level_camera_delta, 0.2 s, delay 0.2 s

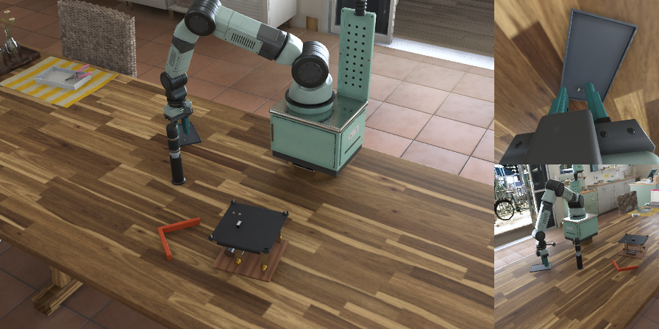R -291 1226 1941, 2 100 -2, 75 0 66, 33. Camera 1263, -2 58 82, 100 4 0

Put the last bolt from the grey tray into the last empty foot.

R500499499500552500505
